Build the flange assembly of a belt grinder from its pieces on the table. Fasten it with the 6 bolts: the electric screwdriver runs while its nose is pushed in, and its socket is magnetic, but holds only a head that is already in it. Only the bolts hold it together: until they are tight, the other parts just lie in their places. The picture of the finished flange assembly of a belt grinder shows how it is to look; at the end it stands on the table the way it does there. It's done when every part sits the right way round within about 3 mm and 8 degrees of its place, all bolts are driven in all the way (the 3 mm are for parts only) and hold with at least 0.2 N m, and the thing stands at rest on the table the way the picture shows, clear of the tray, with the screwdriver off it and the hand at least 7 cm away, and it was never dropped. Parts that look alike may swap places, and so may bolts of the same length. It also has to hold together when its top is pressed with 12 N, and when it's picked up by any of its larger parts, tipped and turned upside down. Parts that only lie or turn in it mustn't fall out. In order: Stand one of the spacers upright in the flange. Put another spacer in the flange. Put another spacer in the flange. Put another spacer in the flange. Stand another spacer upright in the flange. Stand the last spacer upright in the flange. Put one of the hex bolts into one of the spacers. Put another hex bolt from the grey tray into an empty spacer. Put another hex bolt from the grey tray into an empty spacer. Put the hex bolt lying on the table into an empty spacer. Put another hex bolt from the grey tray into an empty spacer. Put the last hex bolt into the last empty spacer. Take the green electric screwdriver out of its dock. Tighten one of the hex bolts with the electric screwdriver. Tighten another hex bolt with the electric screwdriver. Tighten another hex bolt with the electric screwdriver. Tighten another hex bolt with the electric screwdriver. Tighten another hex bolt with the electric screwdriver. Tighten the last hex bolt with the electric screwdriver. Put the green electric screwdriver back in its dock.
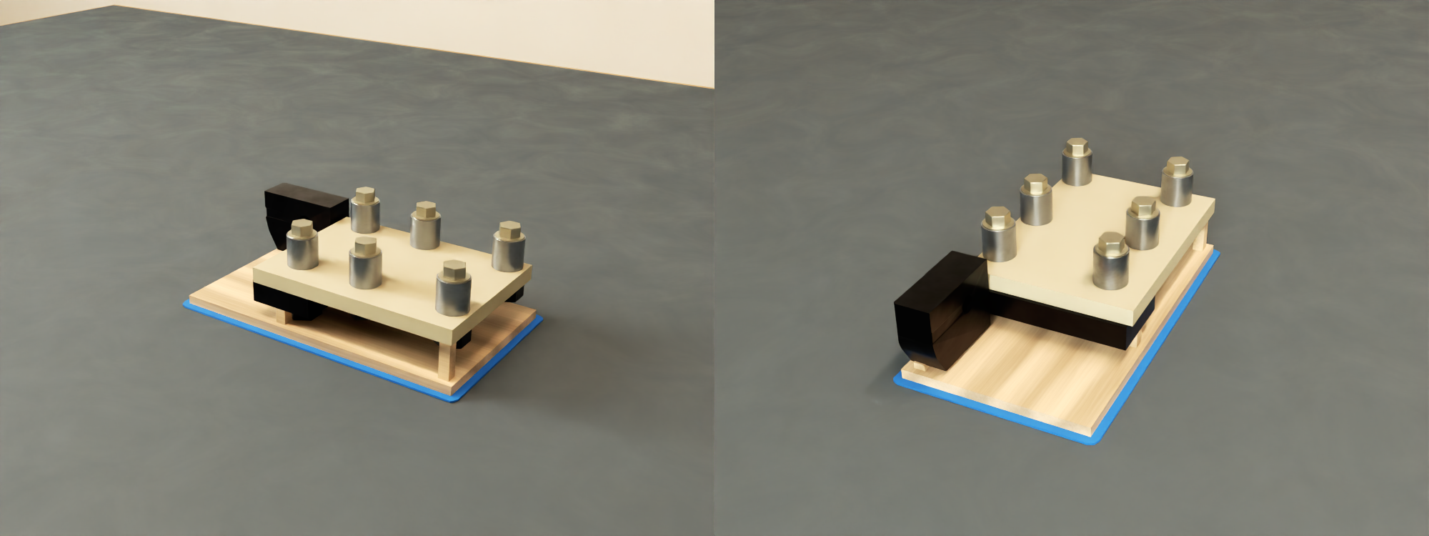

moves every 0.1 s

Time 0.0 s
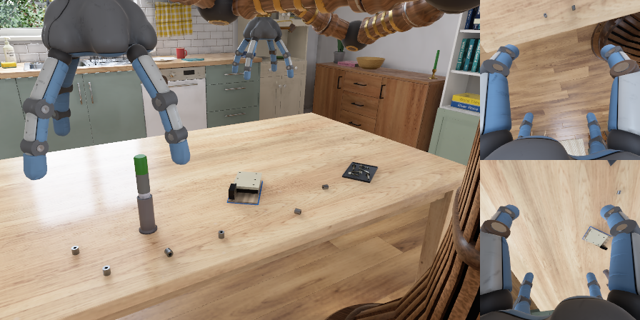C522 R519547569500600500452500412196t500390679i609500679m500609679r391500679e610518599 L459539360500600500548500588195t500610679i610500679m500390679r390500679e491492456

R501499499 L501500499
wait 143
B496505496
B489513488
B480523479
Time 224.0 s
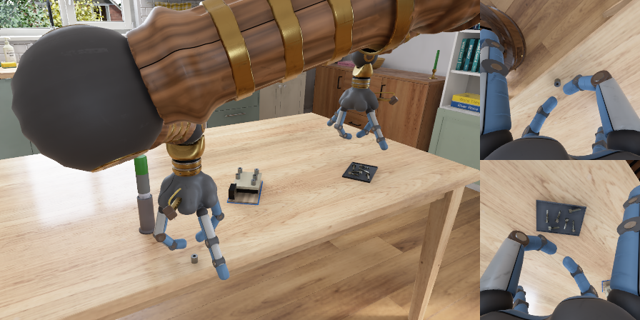C522 R601601544500600500408500462024t500478663i644500659m500522663r356500660e690476539 L473621415500600500419500442024t500522663i637500665m500478663r354500658e473517315

Li506500495
Li506500495
hold
Li505500496
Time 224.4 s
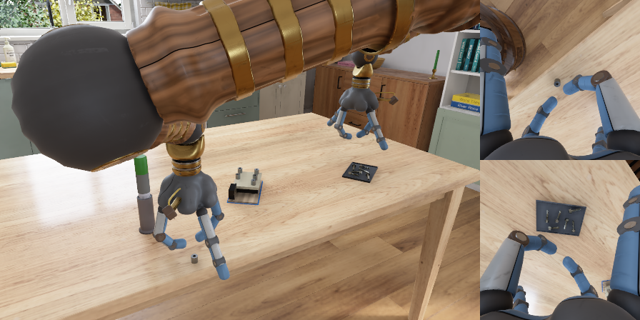C522 R601601544500600500408500462024t500478663i644500659m500522663r356500660e690476539 L473621415500600500418500442024t500522663i639500663m500478663r354500658e473517315

Li505500496
Li505500496
Li504500496
Li503500497
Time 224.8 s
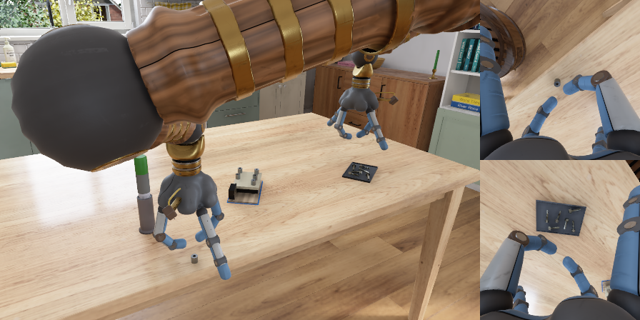C522 R601601544500600500408500462024t500478663i644500659m500522663r356500660e690476539 L473621415500600500418500442024t500522663i644500659m500478663r354500658e473517315

hold
hold
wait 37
L501501499
L502505499
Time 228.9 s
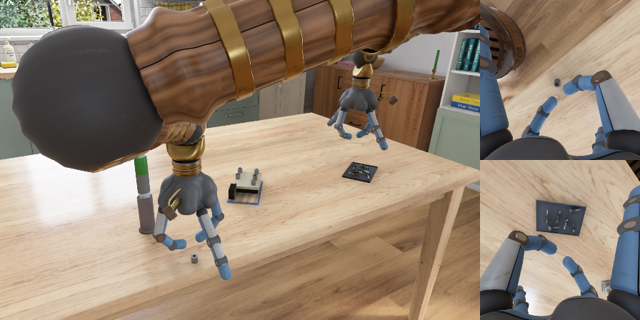C522 R601601544500600500408500462024t500478663i644500659m500522663r356500660e690476539 L473621415500600500418500442024t500522663i646500658m500478663r354500658e473517315

L504510498
L505515497
L504517497
L502515497
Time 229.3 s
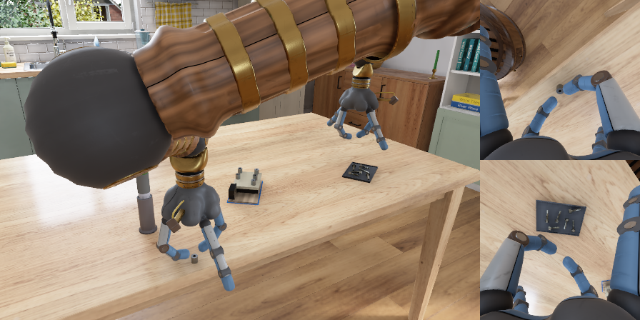C522 R601601544500600500408500462024t500478663i644500659m500522663r356500660e690476539 L474628414500600500418500442024t500522663i646500658m500478663r354500658e475521316

L501512498
L501510499500500500500
L501508500
hold
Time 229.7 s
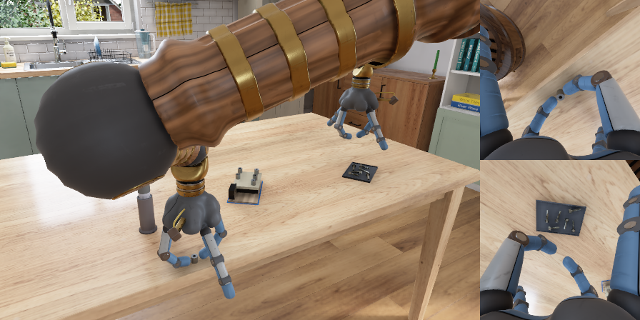C522 R601601544500600500408500462024t500478663i644500659m500522663r356500660e690476539 L475632414500600500418500442024t500522663i646500658m500478663r354500658e476523316

hold
Lt500499500m500501500
Lt500495500m500505500
L501500499
Lt500495500m500505500
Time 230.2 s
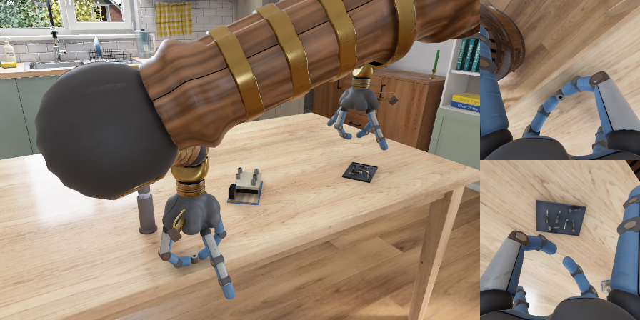C522 R601601544500600500408500462024t500478663i644500659m500522663r356500660e690476539 L475632414500600500418500442017t500518663i646500658m500482663r354500658e476524316

Lt500495500m500505500
L500499499t500498500m500505500
Lt500499499i499500501m500502498
Lt500499498i494500505m500503496r503500503
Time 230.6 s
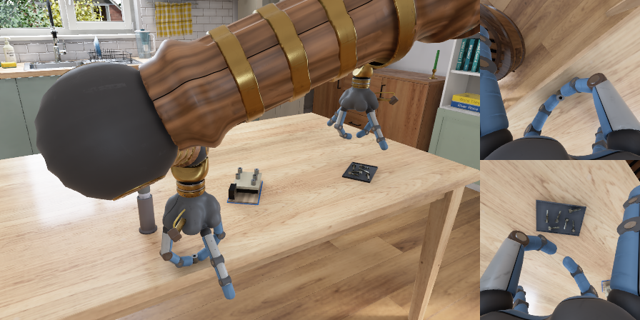C522 R601601544500600500408500462024t500478663i644500659m500522663r356500660e690476539 L475632414500600500418500442012t500516663i646500658m500484664r354500658e476524316

Li492500506r505500504
Lt500497498i492500506m500504498r506500505
Lt500497499i493500505r505500504
Li495500504r506500505
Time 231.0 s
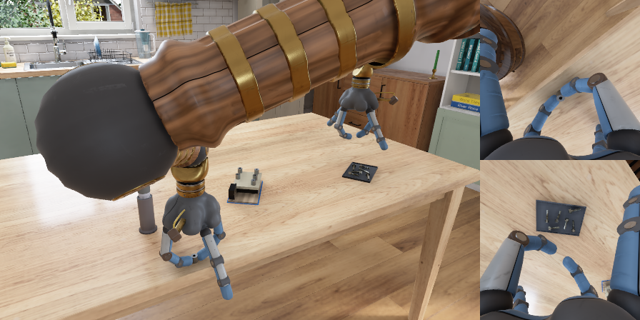C522 R601601544500600500408500462024t500478663i644500659m500522663r356500660e690476539 L475632414500600500418500442012t500515663i637500664m500484663r360500662e476524316

Li496500503r506500504
Li496500503r504500503
hold
Lr504500502
Lr503500502
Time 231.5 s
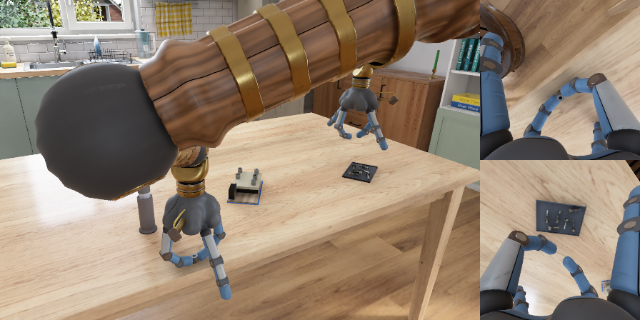C522 R601601544500600500408500462024t500478663i644500659m500522663r356500660e690476539 L475632414500600500418500442012t500515663i632500668m500484663r366500667e476524316

Lr503500502
hold
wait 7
L501497500
L501490500
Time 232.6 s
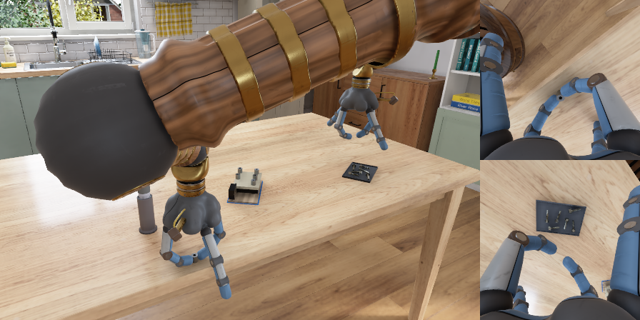C522 R601601544500600500408500462024t500478663i644500659m500522663r356500660e690476539 L475631414500600500418500442012t500515663i632500668m500484663r367500668e476523316

L500482500r502500501
L500474499
L501469502500499500500
L502467506500496500500e493485505
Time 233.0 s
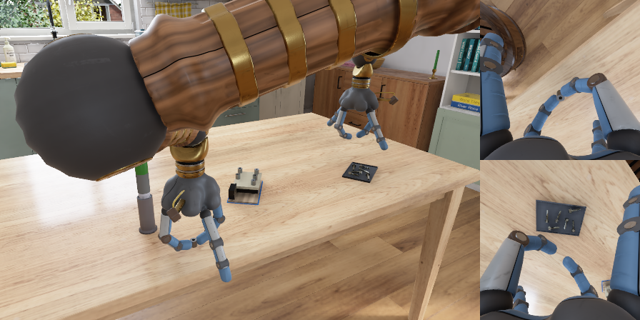C522 R601601544500600500408500462024t500478663i644500659m500522663r356500660e690476539 L475620414499600500419500441012t500515663i632500668m500484663r369500669e474518315

L505473513500491499500
L508483524499484499500t500497498
L509492534499478500500
L511498539500475500500
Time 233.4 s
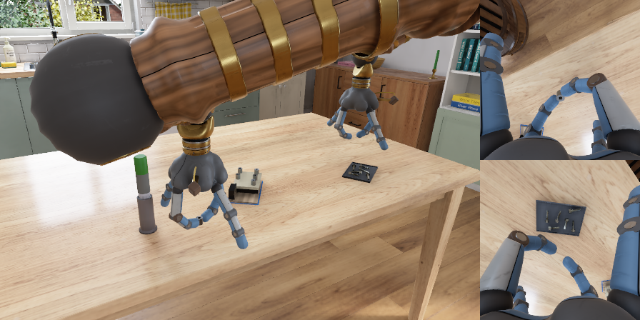C522 R601601544500600500408500462024t500478663i644500659m500522663r356500660e690476539 L478613426500600499438499422012t500515663i632500668m500484663r369500669e472519323

L512500540500474500500
L512499539500474500500e502516540
L511499539501474501500
L512498539501474501500
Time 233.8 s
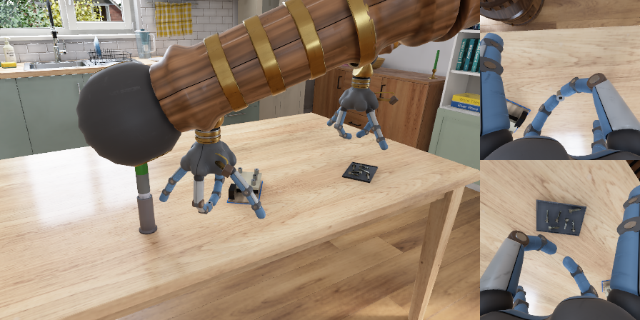C522 R601601544500600500408500462024t500478663i644500659m500522663r356500660e690476539 L482613444500600499474499403012t500515663i632500668m500484663r369500668e473526339

L513498539500475500500
L511498539500475500500e506510541
L511499539501474501500
L511499539501474501500
